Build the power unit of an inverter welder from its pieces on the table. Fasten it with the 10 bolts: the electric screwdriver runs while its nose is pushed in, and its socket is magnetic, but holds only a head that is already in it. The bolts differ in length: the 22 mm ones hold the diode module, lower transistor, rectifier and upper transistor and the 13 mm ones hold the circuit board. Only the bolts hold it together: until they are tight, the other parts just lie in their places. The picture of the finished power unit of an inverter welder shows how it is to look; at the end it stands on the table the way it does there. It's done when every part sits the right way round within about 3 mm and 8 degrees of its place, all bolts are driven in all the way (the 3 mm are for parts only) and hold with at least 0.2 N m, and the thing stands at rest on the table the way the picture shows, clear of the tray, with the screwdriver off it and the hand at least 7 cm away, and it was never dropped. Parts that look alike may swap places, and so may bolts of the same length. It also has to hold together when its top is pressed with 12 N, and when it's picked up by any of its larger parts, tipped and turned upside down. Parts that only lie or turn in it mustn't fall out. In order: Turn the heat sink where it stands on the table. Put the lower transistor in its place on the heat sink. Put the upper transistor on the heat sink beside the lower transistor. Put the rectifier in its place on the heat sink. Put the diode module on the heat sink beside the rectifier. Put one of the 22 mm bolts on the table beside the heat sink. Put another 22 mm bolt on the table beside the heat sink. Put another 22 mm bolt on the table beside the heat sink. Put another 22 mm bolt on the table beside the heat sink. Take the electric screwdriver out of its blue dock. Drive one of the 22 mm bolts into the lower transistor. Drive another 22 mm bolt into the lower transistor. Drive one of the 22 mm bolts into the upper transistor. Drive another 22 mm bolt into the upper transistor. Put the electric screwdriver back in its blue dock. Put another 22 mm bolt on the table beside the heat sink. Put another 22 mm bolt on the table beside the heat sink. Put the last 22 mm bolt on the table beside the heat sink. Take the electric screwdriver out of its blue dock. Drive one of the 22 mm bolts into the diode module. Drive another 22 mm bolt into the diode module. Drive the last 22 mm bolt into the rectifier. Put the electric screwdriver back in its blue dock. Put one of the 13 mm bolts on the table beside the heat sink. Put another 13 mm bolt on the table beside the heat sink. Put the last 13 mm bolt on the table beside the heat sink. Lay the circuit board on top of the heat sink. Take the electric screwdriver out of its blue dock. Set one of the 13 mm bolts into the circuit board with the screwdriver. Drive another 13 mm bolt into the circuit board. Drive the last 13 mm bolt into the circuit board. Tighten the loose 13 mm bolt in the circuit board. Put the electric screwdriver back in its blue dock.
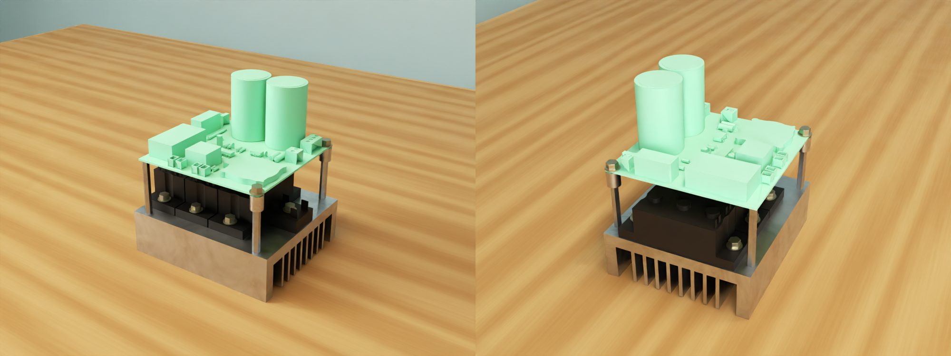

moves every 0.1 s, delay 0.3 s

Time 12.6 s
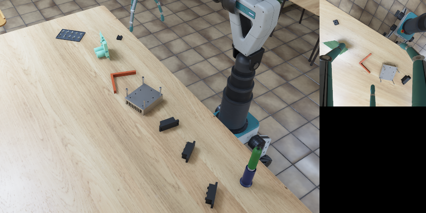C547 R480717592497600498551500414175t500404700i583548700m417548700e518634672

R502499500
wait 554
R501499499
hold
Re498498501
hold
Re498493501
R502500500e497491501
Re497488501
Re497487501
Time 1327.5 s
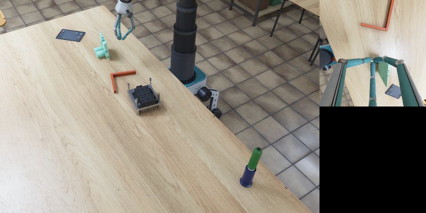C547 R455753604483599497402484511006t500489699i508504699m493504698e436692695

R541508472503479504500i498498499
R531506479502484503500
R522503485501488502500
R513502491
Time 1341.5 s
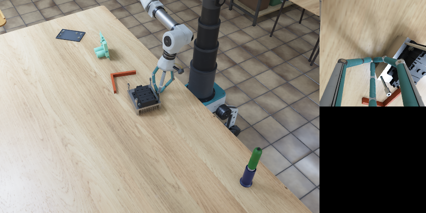C547 R502787544478597495409478466006t500489699i508504698m492504698e482698632

hold
Rt500502499i499498499m501499499
Rt500501500i500499500m500499500
Rt500499500i501500500m499500500
Rt500498500i501501500m499501500
Rt500498500i502501500m498501500
Rt500497500i503502500m497502500
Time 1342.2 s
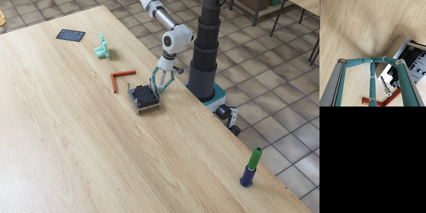C547 R502787544478597495409478466007t500489699i508504698m492504698e482698632

Rt500494500i505503500m494503500
Rt500493501i505503501m495503501
Rt500493501
Ri502502501m498501501
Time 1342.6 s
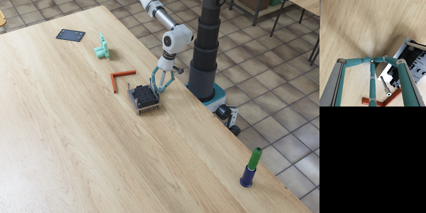C547 R502787544478597495409478466011t500487699i510505698m490505698e482698632

Rt500495501m499501500
hold
Rt500495502
hold
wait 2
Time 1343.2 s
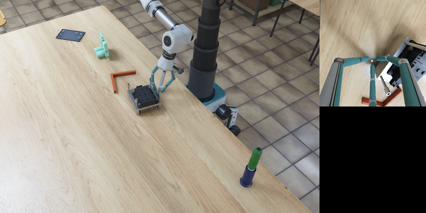C547 R502787544478597495409478466024t500481699i515509699m484509699e482698632

hold
hold
hold
hold
hold
hold
hold
hold
Rt500495502
hold
hold
hold
hold
Rt500495501
hold
hold
R502502500
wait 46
Rt500494501
hold
hold
Rt500495501
hold
hold
hold
hold
Rt500495502
hold
hold
hold
hold
hold
hold
R502500500
R502499500
R502493500e496495498
R503486501t500496501
R503473501t500501500
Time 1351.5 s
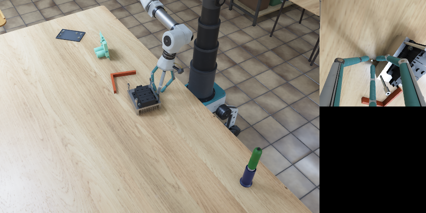C547 R502787544478597495409478466024t500481700i515509699m484509699e482698632

R504462501t500505499
R501453503500501500500
R498449506500503500500t500503499e483484501
R490451511500507499500
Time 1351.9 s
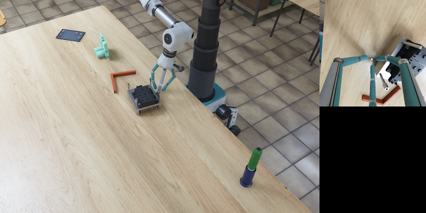C547 R502783544478597495409478466027t500476701i515509700m484509699e481696632

R481457516499511498500
R471468523498517497500
R461476530497522496500
R455485535497526496500e477502543
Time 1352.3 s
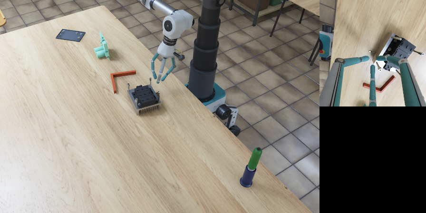C547 R501767545478597495408478469024t500481700i515509700m484509699e475692633

R451490538497528495500t500501500
R449493540497530495500
R449494541497530495500t500501500i499499500
R448493542497531496500m501500500e486500550
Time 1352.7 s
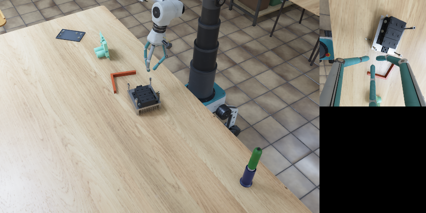C547 R490758554482598496402481492024t500481700i515509700m484509699e468692644

R448493542497530496500
R447492541497531496500
R448493541498531496500t500501500
R447493541498531496500t500503499i496498499m503498499e491494542
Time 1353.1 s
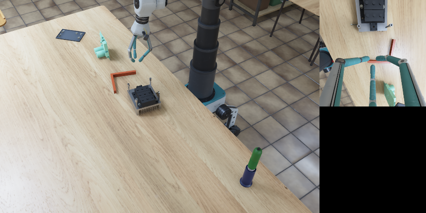C547 R473756568487599498404488526022t500483699i515509699m485509699e463693661

R447494541498530496500t500507498i491495497m508495497
R447494541498530496500t500511496i486492495m513492495
R447495541499530496500t500498501i503502501m498501501
R447496541499531497500e496491532
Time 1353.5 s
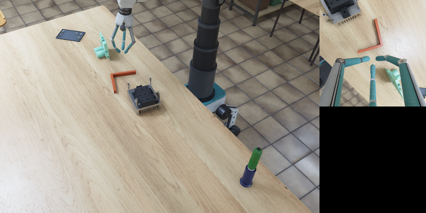C547 R455754582491600498419494559019t500484699i514508699m486508699e460692676

R447496541500531497500
R448496541500531497500m498501501
R448496541500531497500t500501500
R448497542500531497500t500503499i497498499m503498499
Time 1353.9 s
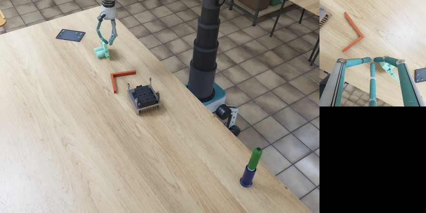C547 R437753596496600499445499583013t500486699i511506699m489506698e458690688

R448498542500531497500t500507498i491494497m509495497e497489517
R450499541500530497500t500499501i500500501m499500501
R451498540500529498500m497502502
R456498535500526498500i505503502
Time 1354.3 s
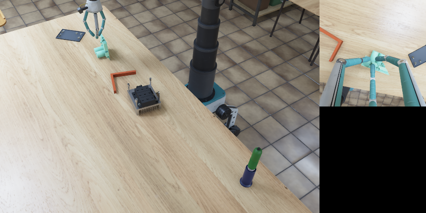C547 R419752610499600499478501598016t500486699i512507699m488507699e457687696

R462497530501522499500t500499500
R473497522501517499500
R482497515501511500500
R491498508501506500500
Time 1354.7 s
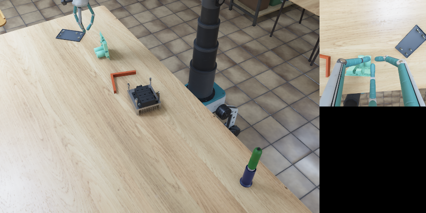C547 R402752623503600499512501599015t500485700i512507700m488507700e456684699

hold
R500498501500501500500
hold
hold
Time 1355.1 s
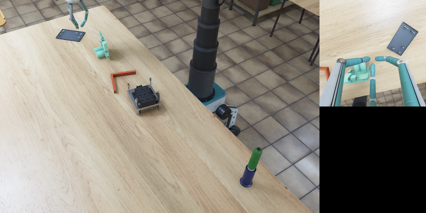C547 R394752630504600499527500596016t500485700i513507700m488507700e456682699

hold
hold
B500494500
B500483500
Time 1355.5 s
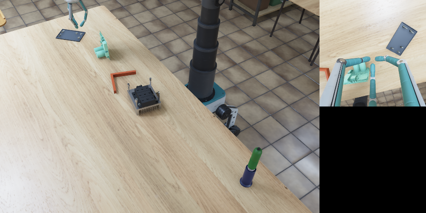C547 R394751630504600499528500596016t500485700i513507700m488507700e455682699

B500469500
B500457500
B500448500
B501443499
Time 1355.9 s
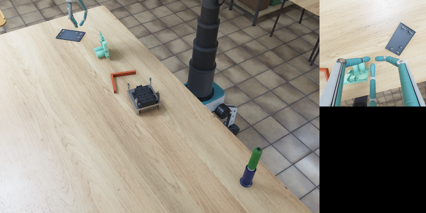C547 R392751632504600500528499596016t500485700i513507700m488507700e454682702

B501443499
B500448500
B500455500
B501463500
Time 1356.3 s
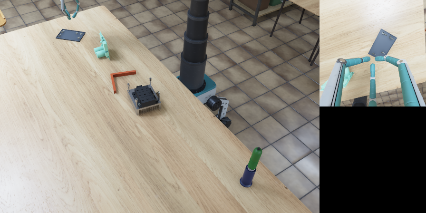C547 R377752656504600498529500596016t500485700i513507700m488507700e442682721

B500472499
B500483499
hold
hold
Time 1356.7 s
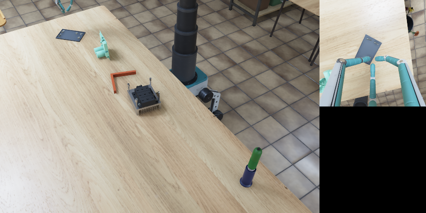C547 R368752669504600499528500596016t500485700i513507700m488507700e431683736

hold
hold
hold
hold
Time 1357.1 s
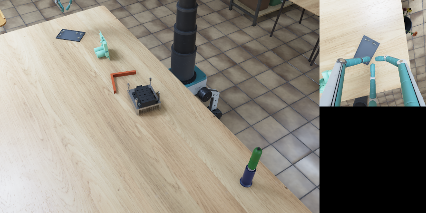C547 R367751671504600499528500596016t500485700i513507700m488507700e428682740

hold
hold
hold
hold
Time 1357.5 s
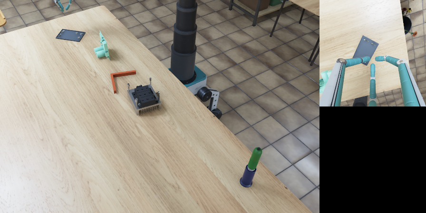C547 R366752672504600499528500596016t500485700i513507700m488507700e428682741

hold
hold
hold
R501500500
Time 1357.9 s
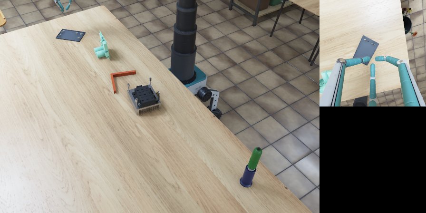C547 R366751672504600499528500596016t500485700i513507700m488507700e428682741

R502504500
R502510500
R502519500
R501529500
R501538500500500501500
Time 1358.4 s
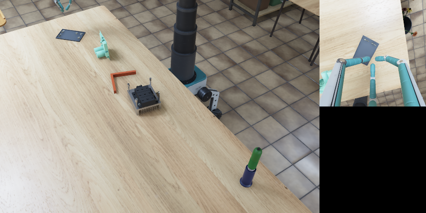C547 R366752672504600499528500596016t500485700i513507700m488507700e428683741

R501543500
R502542500
R502536501
R502527500
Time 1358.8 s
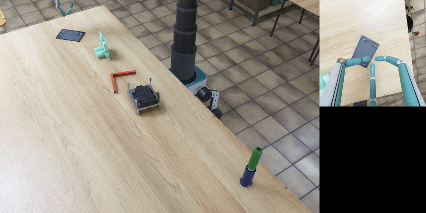C547 R366761672504600499528500596016t500485700i513507700m488507700e430686739

R502518500
R501508500
hold
hold
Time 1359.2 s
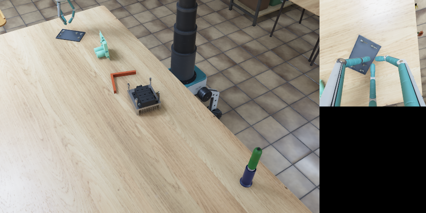C547 R366774672504600499528500596016t500485700i513507700m488507700e432690737

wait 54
R499501499
R495504498500499501500e496497492
R488509495
R482513492
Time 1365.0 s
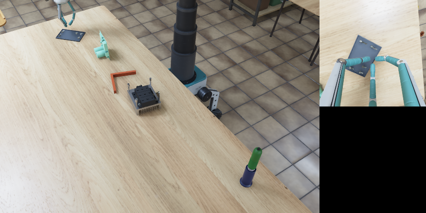C547 R366776672504600499528500596016t500485700i513507700m488507700e433691736

R481516492500499500500
R485516493
R491514497
R497510499
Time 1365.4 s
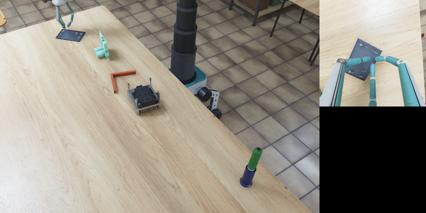C547 R363779671503600499528500596016t500485700i513507700m488507700e432690732

R500506500
R501503500
hold
R502500499
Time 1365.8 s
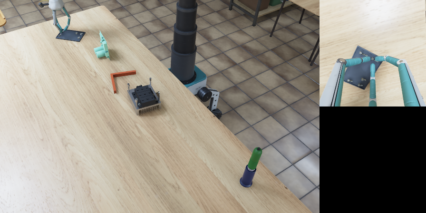C547 R358785669504600499527500596016t500485700i513507700m488507700e431690724

Rt500501500i499499500m501499500
Rt500502499i498499499m502499499
Rt500505498i493496497m507496497
Rt500505499
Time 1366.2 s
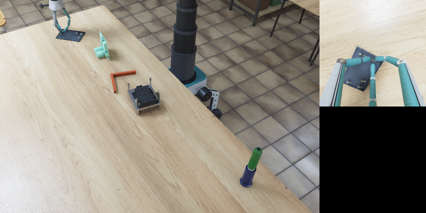C547 R358786669503600499527500596016t500485700i513507700m488507700e431690723

R501498500
Ri498499500m502499500
Rt500503499i498498500
R502499500i498498500m502498500
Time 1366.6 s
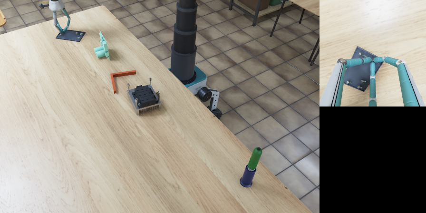C547 R358786669503600499527500596005t500490698i507504697m494504697e431690723

R504499499
R505499499i497498499m503498499
R505499499
R505499500
